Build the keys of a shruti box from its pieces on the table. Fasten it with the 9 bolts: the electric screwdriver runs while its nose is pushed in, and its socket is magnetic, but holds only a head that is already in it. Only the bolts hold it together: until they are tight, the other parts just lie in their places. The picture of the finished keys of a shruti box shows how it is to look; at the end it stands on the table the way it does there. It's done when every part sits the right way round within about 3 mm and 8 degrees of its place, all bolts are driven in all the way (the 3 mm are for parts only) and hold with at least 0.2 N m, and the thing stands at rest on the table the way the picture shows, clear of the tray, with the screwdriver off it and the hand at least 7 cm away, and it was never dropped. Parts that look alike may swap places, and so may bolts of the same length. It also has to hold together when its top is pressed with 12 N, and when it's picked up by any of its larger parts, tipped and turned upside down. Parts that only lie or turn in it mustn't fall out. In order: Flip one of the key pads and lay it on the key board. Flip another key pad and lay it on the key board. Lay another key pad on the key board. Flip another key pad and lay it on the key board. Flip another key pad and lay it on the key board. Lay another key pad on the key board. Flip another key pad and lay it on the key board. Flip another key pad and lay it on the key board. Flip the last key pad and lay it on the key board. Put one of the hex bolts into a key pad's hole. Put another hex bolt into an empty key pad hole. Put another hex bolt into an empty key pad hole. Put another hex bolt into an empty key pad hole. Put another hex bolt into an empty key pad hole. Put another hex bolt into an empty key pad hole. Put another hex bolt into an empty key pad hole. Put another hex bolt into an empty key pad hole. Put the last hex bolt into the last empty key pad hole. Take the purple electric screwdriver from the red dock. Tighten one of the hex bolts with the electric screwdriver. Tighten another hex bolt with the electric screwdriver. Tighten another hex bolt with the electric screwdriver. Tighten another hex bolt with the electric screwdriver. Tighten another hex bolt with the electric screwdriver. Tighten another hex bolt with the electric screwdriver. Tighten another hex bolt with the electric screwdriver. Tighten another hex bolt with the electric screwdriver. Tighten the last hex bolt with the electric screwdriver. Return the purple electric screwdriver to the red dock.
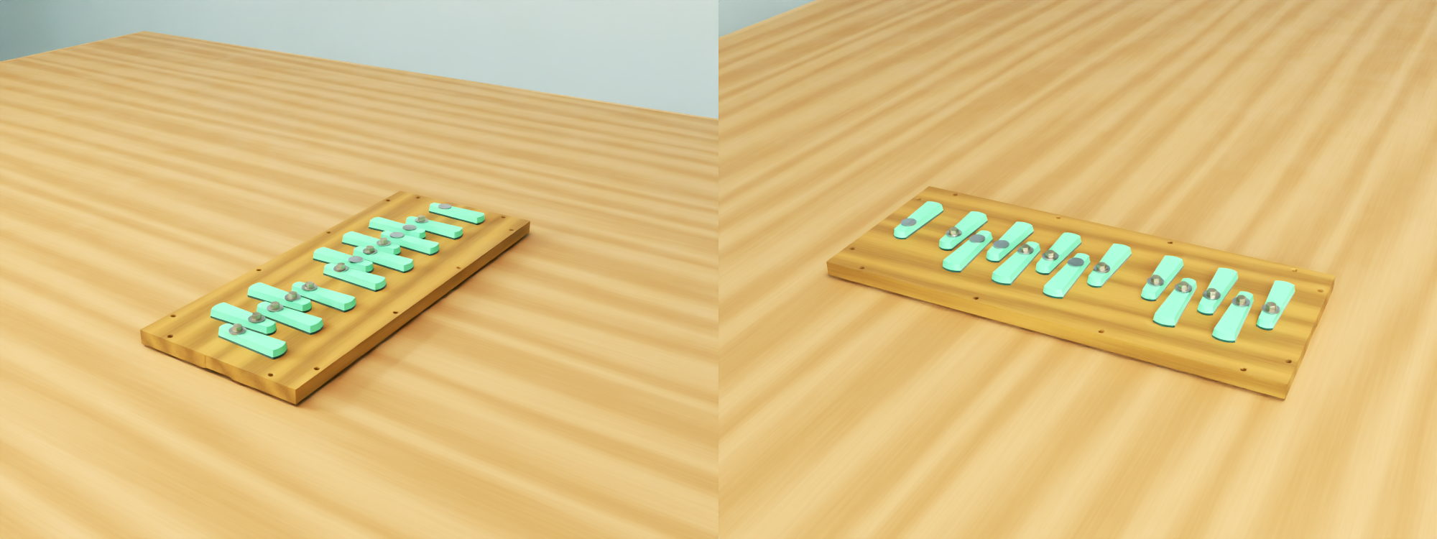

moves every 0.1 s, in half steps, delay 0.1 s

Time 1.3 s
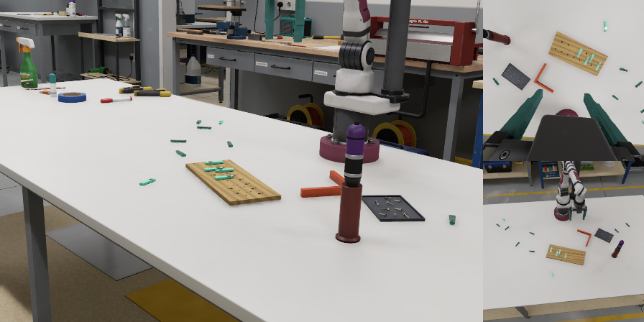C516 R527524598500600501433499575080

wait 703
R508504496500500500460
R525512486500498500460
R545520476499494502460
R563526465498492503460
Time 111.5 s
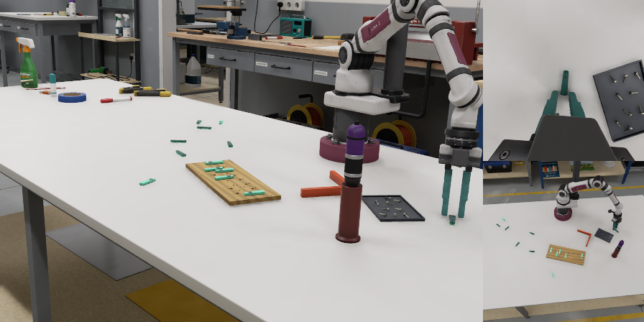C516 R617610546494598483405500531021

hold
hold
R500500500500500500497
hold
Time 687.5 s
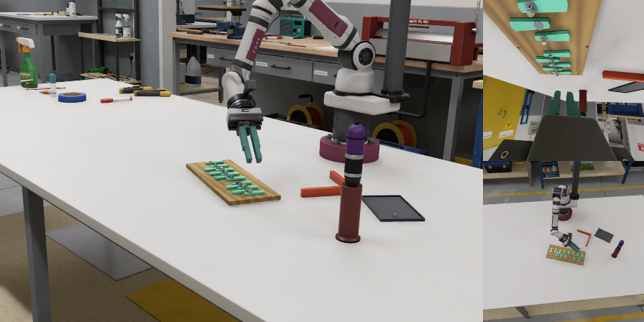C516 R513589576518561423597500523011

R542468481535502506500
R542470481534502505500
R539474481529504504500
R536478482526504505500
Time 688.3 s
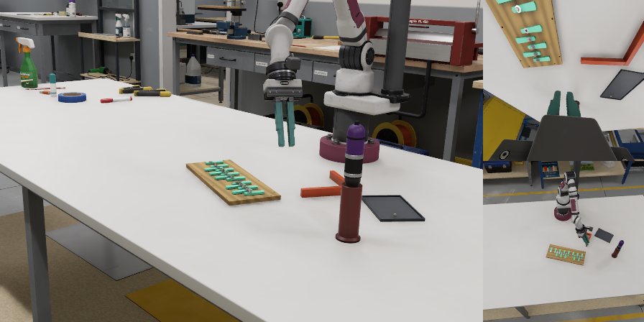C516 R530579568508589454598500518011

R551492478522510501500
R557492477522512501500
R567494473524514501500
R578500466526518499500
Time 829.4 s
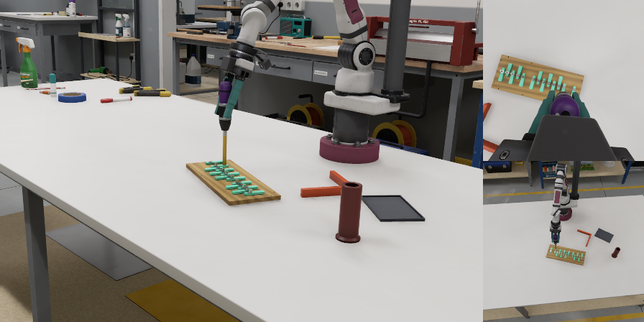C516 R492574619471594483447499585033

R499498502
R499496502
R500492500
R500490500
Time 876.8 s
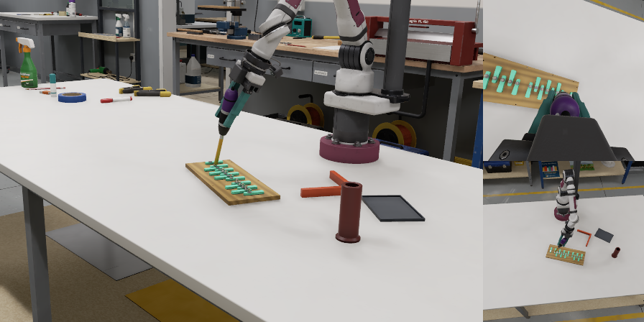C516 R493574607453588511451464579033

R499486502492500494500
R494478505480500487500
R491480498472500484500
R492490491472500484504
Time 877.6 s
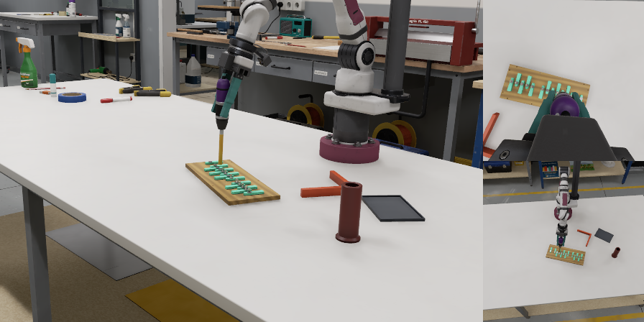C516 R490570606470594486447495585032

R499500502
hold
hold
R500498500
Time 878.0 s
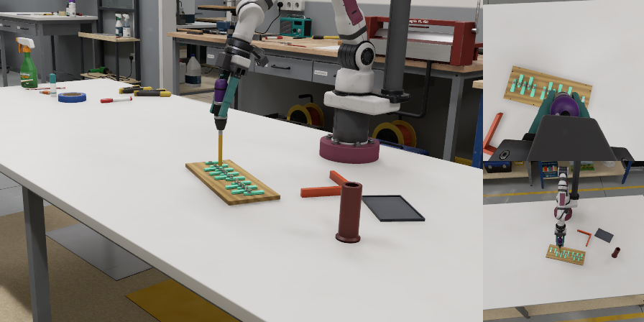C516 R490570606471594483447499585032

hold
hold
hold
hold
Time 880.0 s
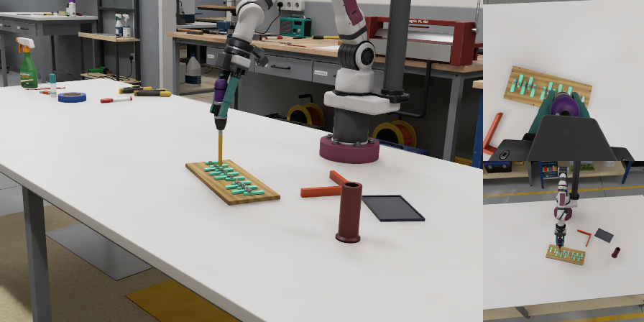C516 R490570606471594483447499585032

hold
hold
hold
hold
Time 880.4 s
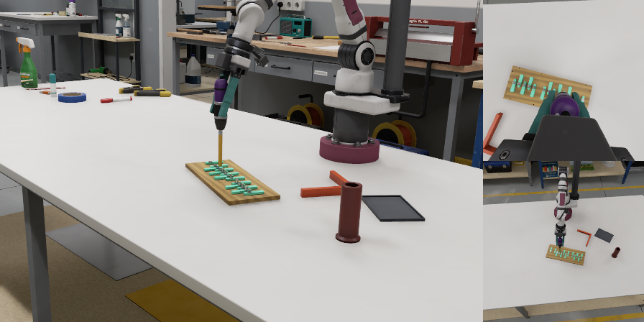C516 R490570606471594483447499585032

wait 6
R504498495
R506498492
R507500490
R506500492
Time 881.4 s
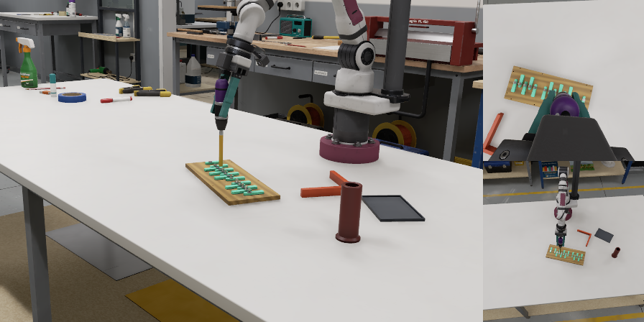C516 R490570605471594483447499585032

R505500494
R502502497
R501502498
R500502500
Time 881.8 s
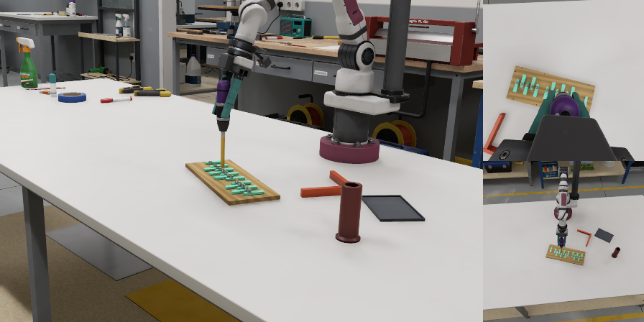C516 R491571604471594483447499585032

hold
R500500500
hold
hold
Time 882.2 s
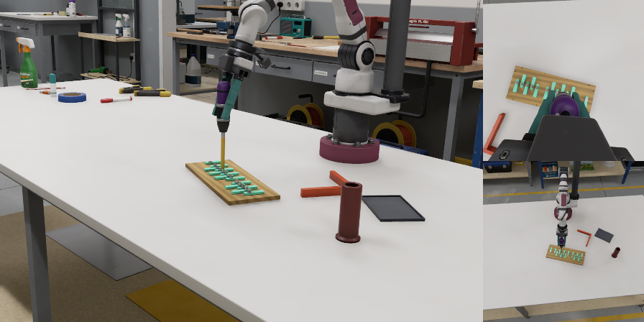C516 R491571604471594483447499585032

R500502500
hold
hold
R500504500
hold
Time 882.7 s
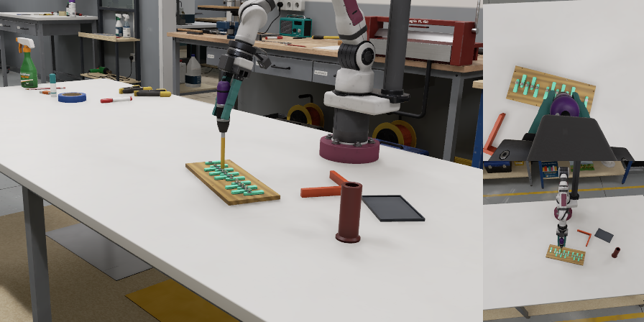C516 R491571604471594483447499585032

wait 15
R500500500
R500494500
R501488498
R504488495
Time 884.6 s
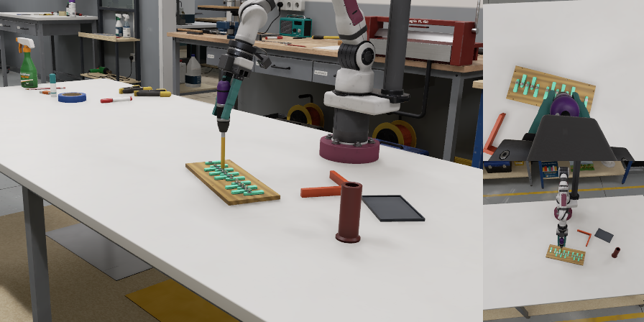C516 R491571604471594483447499585032

R506492492
R506496489
R507498488
R504498491
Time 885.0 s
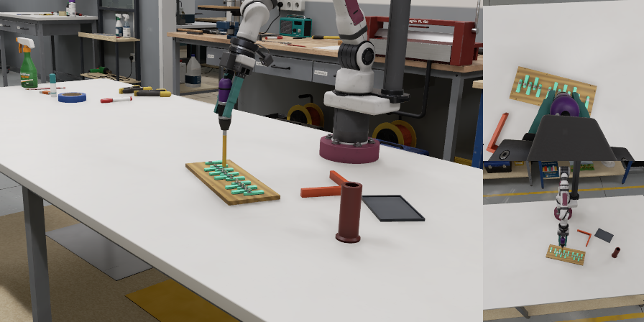C516 R493570602471594483447499585032

R502498497498500499500
hold
hold
hold
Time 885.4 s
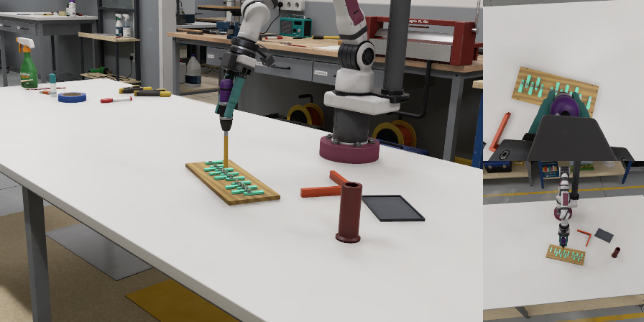C516 R493569601471594483447500585032

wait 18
R498500503
R497500508
R497500508
R497502508
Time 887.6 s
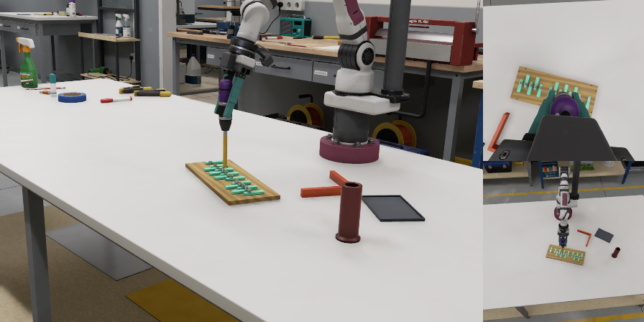C516 R493570602471594483447500585032

R496502509
R497500508
R498500506
R499502504
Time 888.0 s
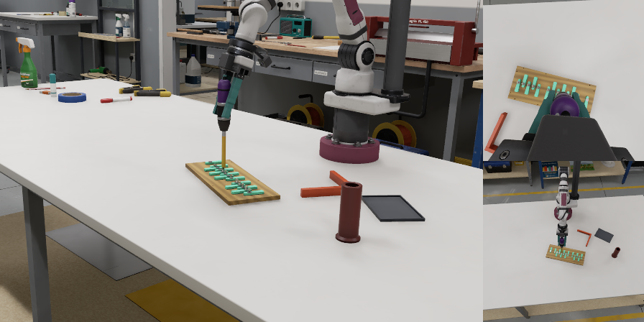C516 R492570604471594483447500585032

hold
R500502500
hold
R502500501
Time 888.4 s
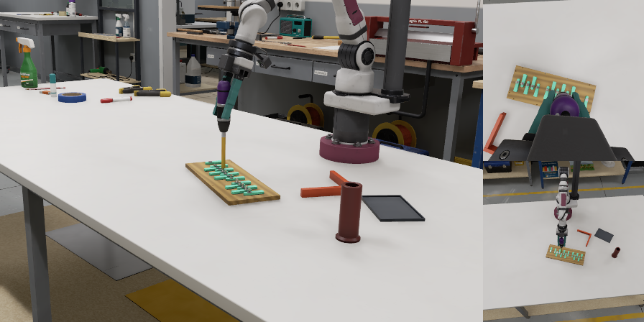C516 R492571604471594483447500585032

R500500500
hold
hold
R500500500
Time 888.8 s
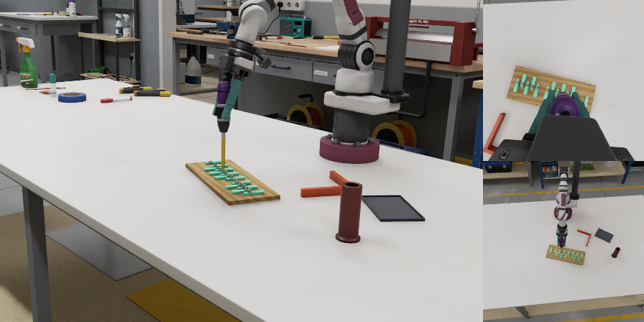C516 R492571604471594483447499585032

hold
hold
hold
hold
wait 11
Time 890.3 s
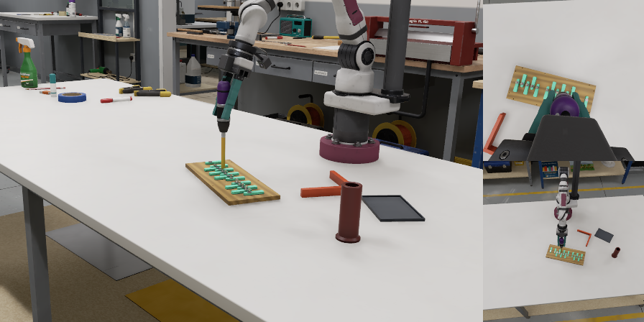C516 R492571604471594483447499585032

hold
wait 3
R500498500
R502490501
R500484500
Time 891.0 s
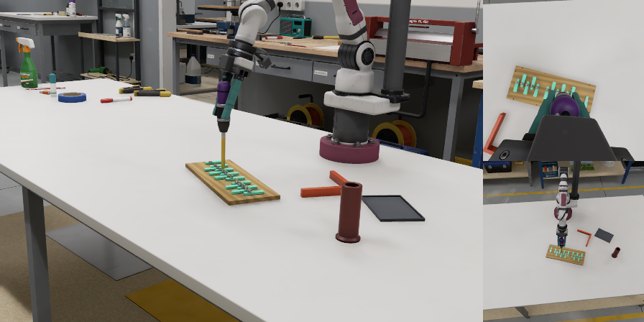C516 R492571604471594483447499585032

R492486497
R487492498
R484496498
R487498498
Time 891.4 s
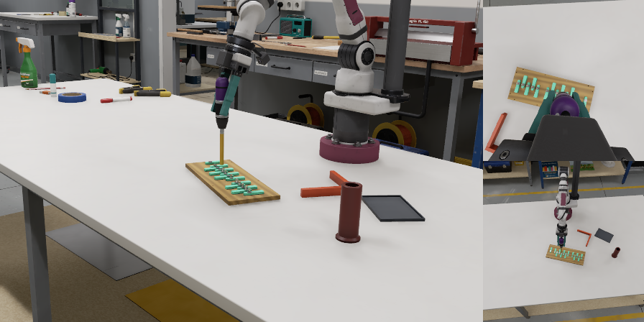C516 R490569604472594483447500585032

R491498498
R496500499
hold
hold
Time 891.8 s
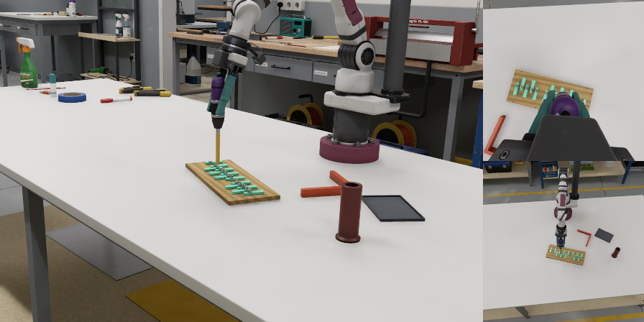C516 R488569603472594483447500585032

hold
hold
hold
hold
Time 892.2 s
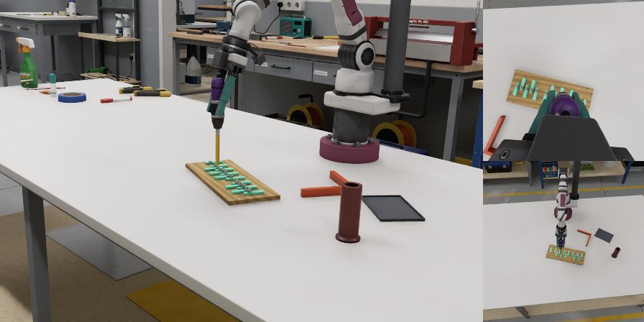C516 R488569603471594483447500585032

hold
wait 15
R504500501
R509504502
R509506502
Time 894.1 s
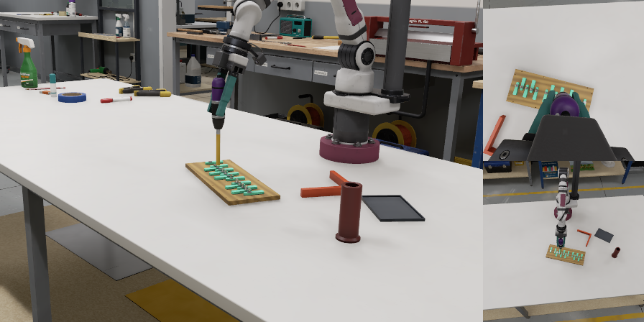C516 R488569603471594483447500585032

R509504502
R510502503
R509500502
R506500502
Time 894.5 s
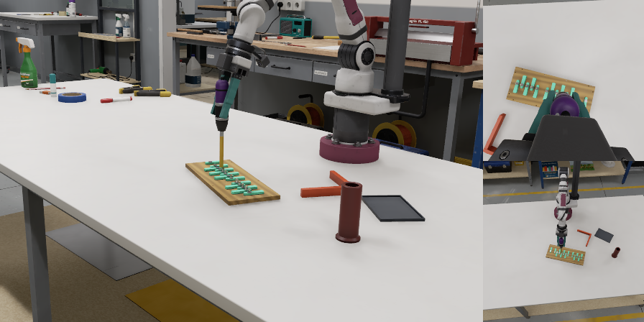C516 R491571604471594483447500585032

R504502501
hold
R500502500
hold
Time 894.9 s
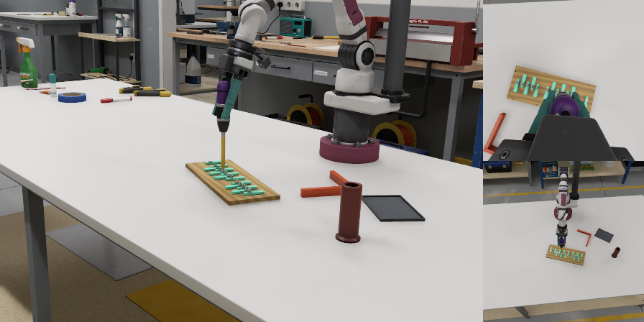C516 R491571604471594483447500585032

R502500501
R502502501
hold
hold
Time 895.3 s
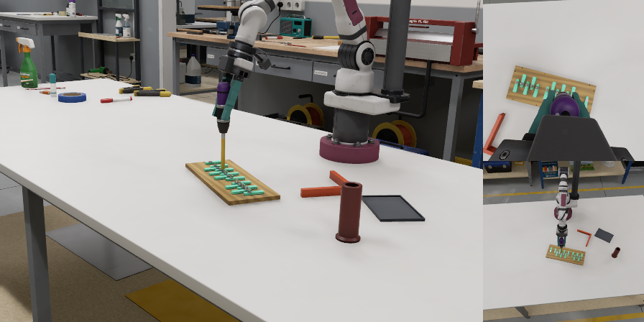C516 R491572604471594482447500585032

hold
hold
hold
hold
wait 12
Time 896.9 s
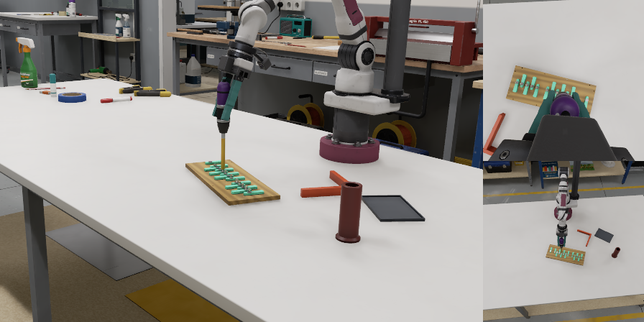C516 R491572604471594482447500585032

R499502502
R499504502
R500506500
R501508498
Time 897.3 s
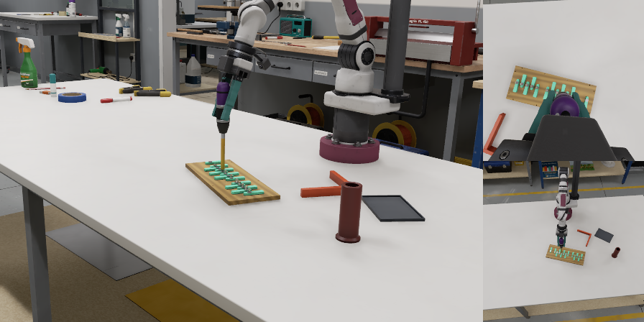C516 R491572604472594482447500585032

R500508500
R500508500
R502508501
hold
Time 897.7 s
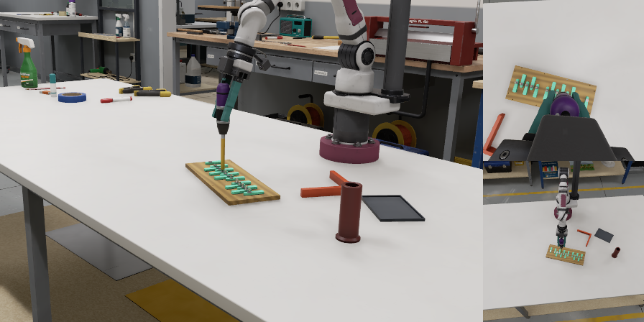C516 R491573604471594483447500585032

hold
R499506502
hold
R500508500
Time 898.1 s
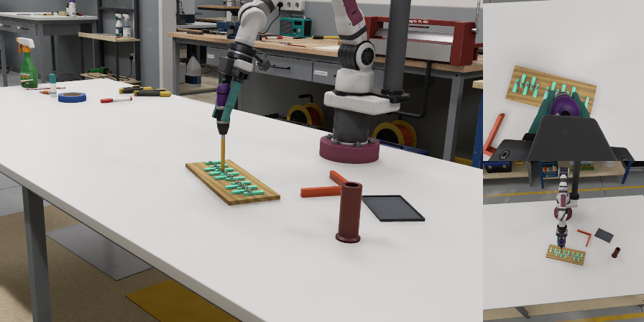C516 R491573604471594482447500585032

hold
hold
hold
hold
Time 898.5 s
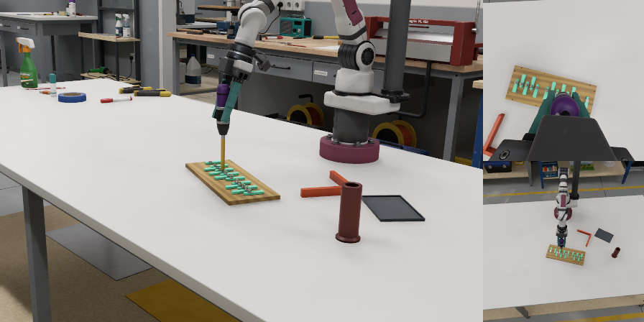C516 R491573604471594482447500585032

R500508500
hold
R500508500
hold
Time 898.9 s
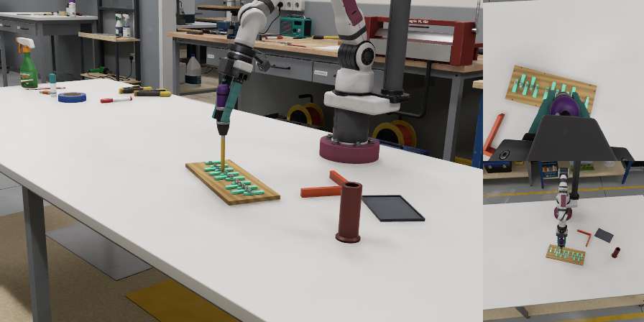C516 R491573604471594483447500585032

hold
hold
hold
hold
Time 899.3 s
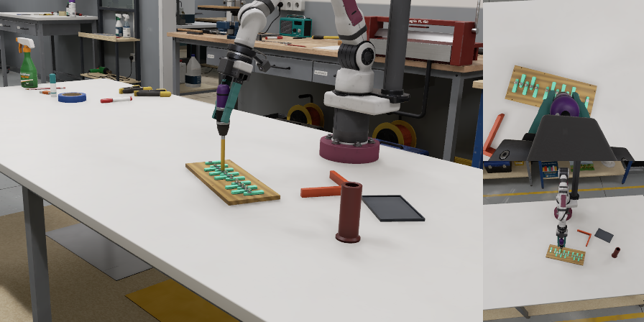C516 R491573604471594483447500585032

hold
hold
hold
R500508500
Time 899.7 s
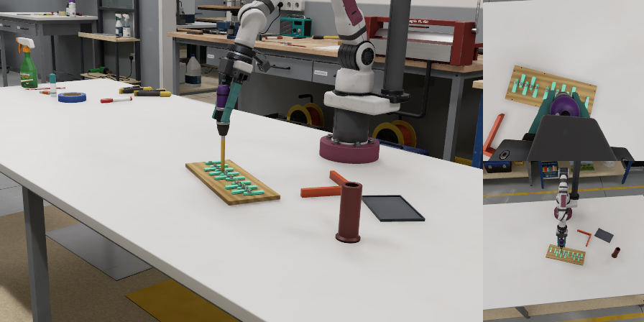C516 R491573604471594483447500585032

hold
hold
hold
hold
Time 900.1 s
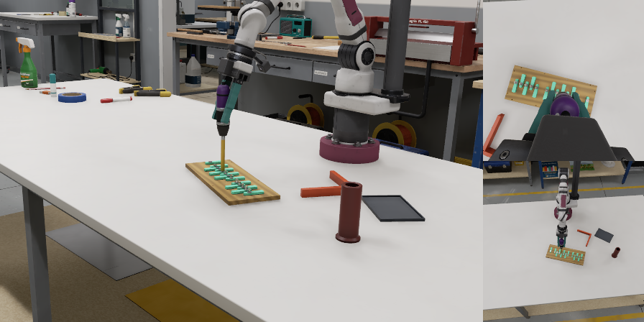C516 R491574604471594483447500585032

hold
hold
R500508500
hold
